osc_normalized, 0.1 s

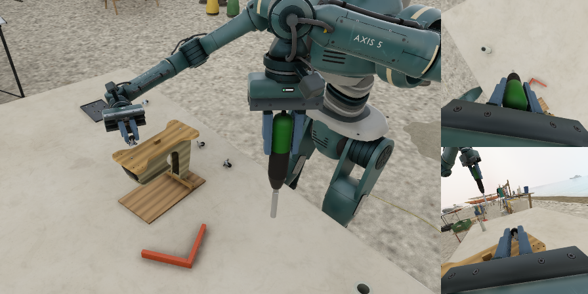R 591 -187 226, 25 97 -1, 97 -25 2, 15. L 510 264 424, 7 12 -99, 82 -58 -1, 34. Base. Camera 896 612 800, -48 -64 -60, -80 60 0

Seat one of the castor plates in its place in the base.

[0.009, 0.014, -0.005, 0.000, 0.000, 0.000, 1.00, 0.000, 0.000, 0.000, 0.000, 0.000, 0.000, 1.00, 0.000, 0.000, 0.000]
